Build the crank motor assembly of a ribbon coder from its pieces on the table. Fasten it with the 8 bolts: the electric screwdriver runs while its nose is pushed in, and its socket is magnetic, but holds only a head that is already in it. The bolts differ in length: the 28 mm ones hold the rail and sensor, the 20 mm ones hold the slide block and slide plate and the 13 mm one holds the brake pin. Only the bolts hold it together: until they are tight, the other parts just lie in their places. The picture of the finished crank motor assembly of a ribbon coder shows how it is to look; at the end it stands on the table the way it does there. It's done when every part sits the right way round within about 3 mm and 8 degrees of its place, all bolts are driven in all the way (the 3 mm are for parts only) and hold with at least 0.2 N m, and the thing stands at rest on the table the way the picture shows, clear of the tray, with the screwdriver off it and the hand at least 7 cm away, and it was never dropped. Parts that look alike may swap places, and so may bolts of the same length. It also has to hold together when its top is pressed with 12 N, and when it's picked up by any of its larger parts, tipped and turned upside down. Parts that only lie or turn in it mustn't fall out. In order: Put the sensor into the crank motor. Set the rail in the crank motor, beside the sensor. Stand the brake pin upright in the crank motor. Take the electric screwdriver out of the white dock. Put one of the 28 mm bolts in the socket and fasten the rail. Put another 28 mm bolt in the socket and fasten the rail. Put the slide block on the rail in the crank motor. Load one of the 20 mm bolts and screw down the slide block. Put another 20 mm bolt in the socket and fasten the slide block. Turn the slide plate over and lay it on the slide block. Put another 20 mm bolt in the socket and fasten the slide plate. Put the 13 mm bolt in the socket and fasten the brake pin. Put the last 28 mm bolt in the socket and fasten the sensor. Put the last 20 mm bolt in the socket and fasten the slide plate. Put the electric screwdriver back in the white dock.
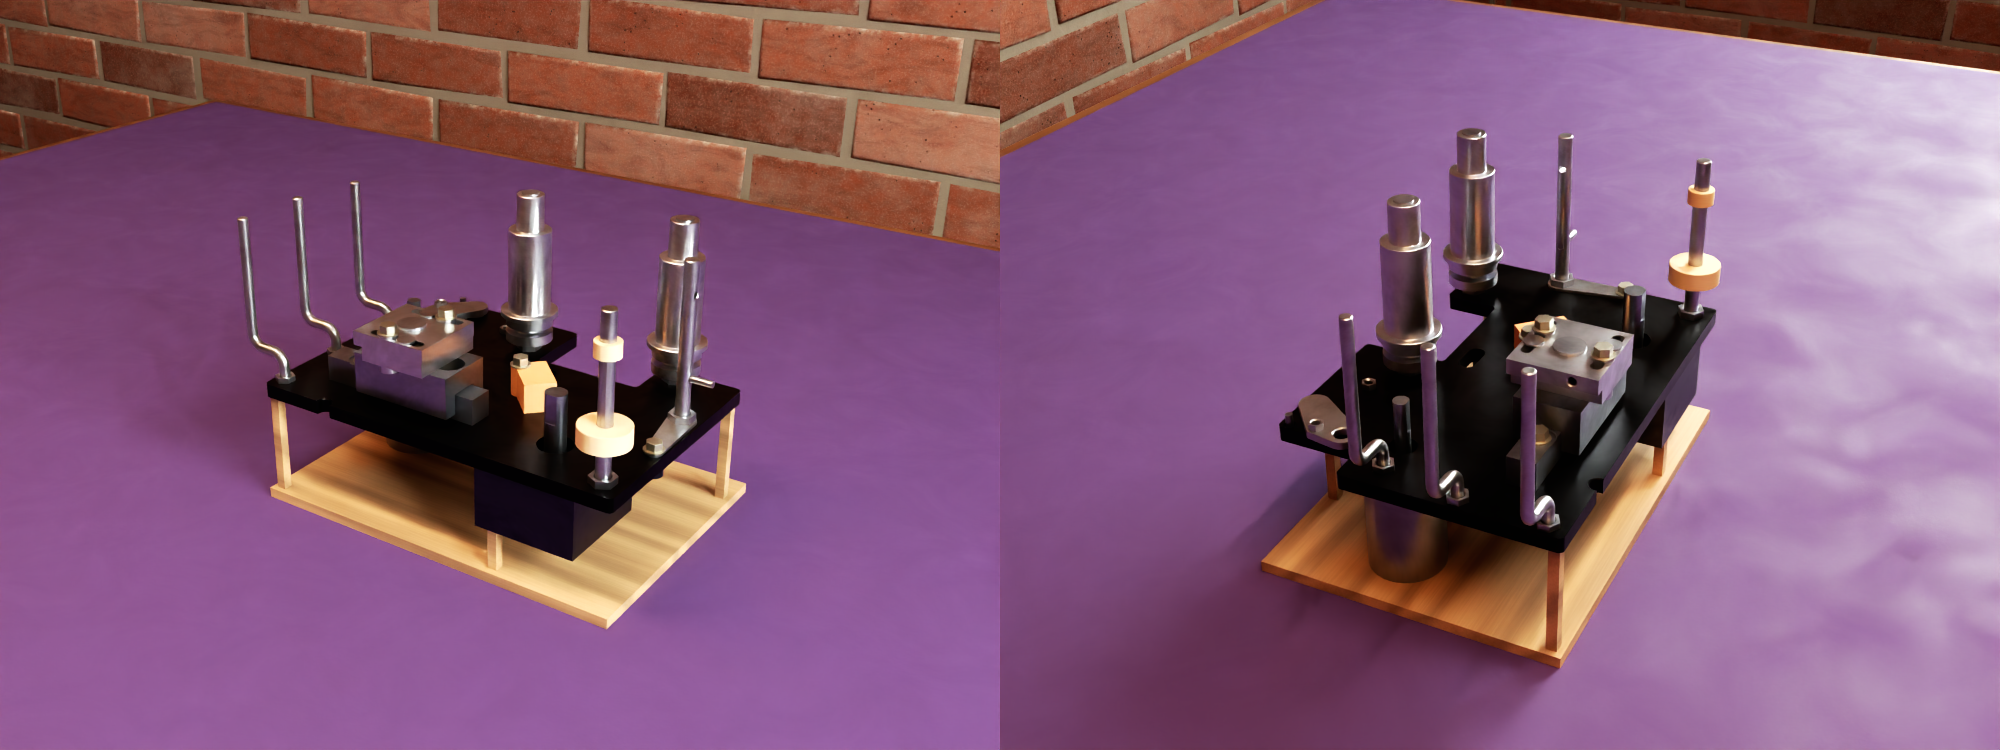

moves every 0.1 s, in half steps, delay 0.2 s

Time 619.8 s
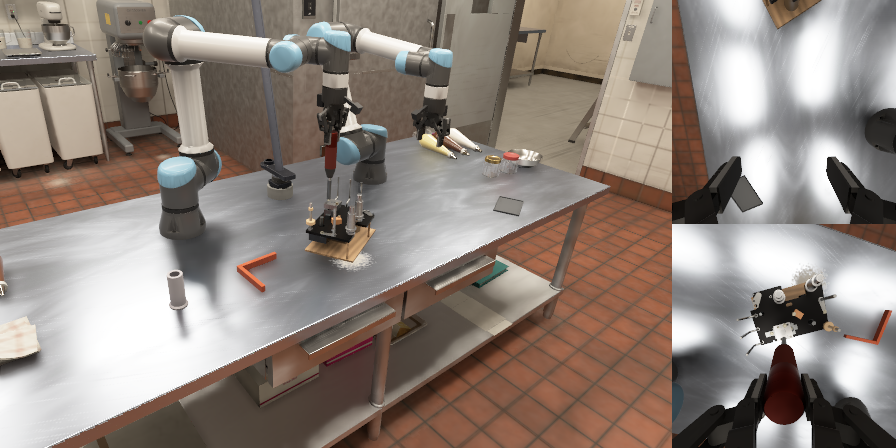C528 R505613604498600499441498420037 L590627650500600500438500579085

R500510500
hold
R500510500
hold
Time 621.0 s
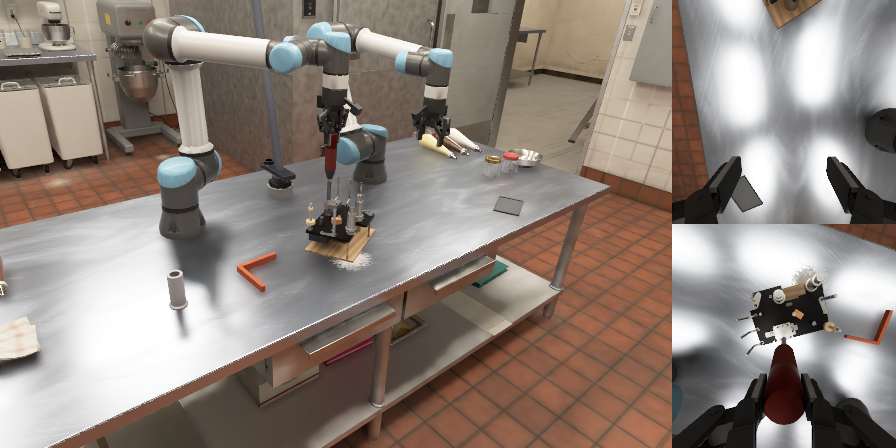C528 R505614604498600499441498420037 L590627650500600500438500579085

R500510500
hold
hold
R498510501
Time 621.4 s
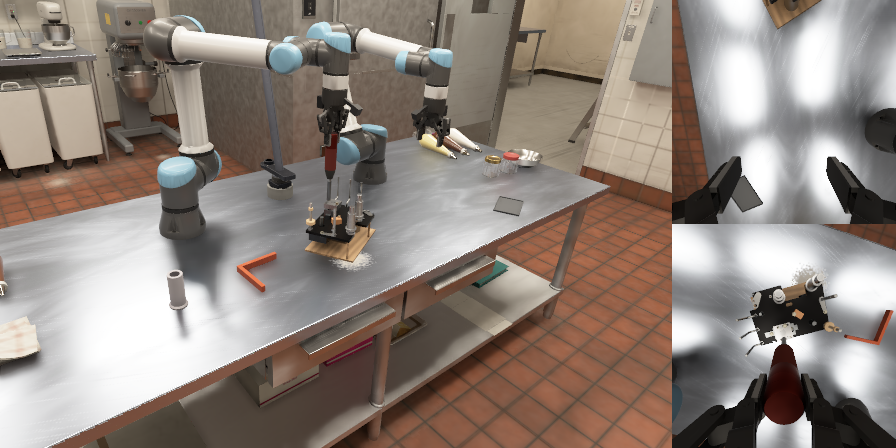C528 R505614604498600499441498420037 L590627650500600500438500579085

hold
R500510500
hold
hold
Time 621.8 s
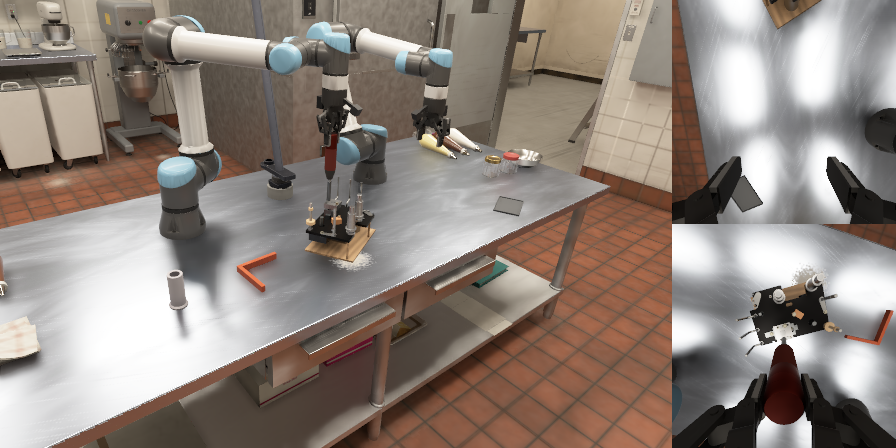C528 R505614604498600499441498419037 L590627650500600500438500579085

hold
hold
hold
hold
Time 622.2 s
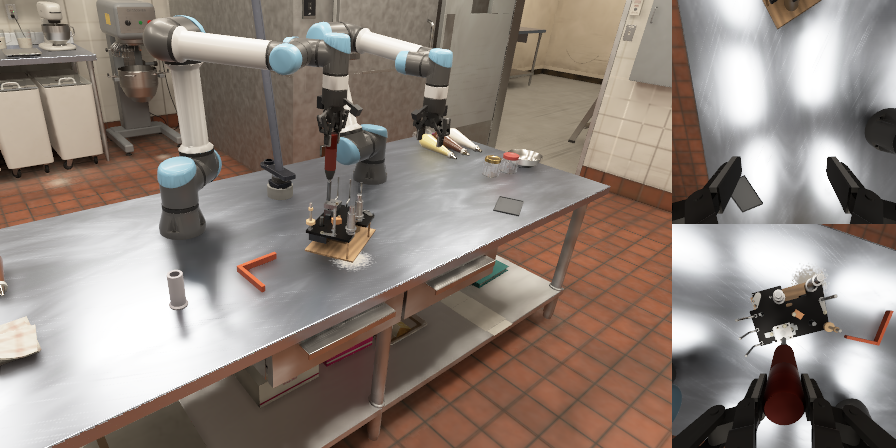C528 R505614604498600499441498420037 L590627650500600500438500579085

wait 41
R498492501
R497472497
R482458484
R468452466
